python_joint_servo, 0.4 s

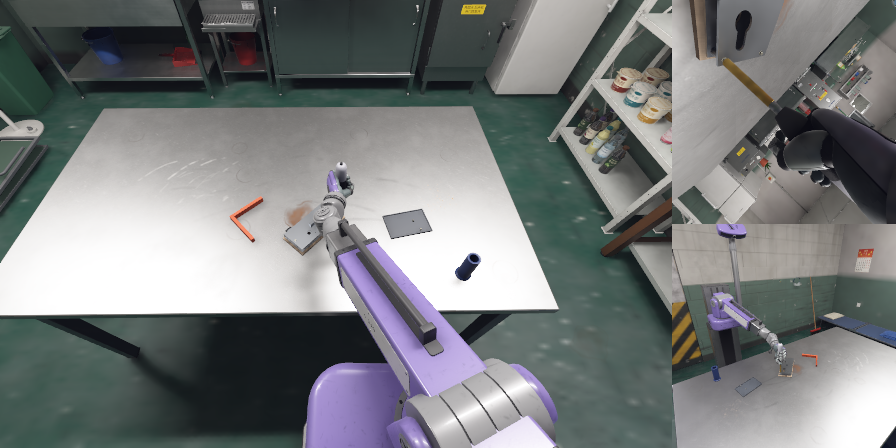R joints -24 67 61 -103 -35 18, 720 125 158, 66 -75 -10, 72 66 -19, 0, tips 36 65 102, 19 31 74, 5 29 74, -8 26 69, -20 27 69. Torso joints 685. Base. Head 1 55. Camera 29 174 894, 57 1 -82, 2 -100 0
arm.servo_j([-0.416, 1.174, 0.061, -1.804, -0.609, 0.310])
arm.gripper.move(0.000)
arm.move_thumb(0.036, 0.065, 0.102)
arm.move_index(0.019, 0.031, 0.074)
arm.move_middle(0.005, 0.029, 0.074)
arm.move_ring(-0.008, 0.026, 0.069)
arm.move_little(-0.020, 0.027, 0.069)
torso.move(0.685)
base.move(0.000, 0.000, 0.000)
head.move(0.017, 0.960)

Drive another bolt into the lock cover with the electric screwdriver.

arm.servo_j([-0.426, 1.201, 0.058, -1.763, -0.606, 0.263])
arm.move_thumb(0.034, 0.070, 0.099)
arm.move_index(0.021, 0.030, 0.065)
arm.move_ring(-0.008, 0.028, 0.052)
arm.move_little(-0.017, 0.026, 0.051)
head.move(0.016, 0.960)
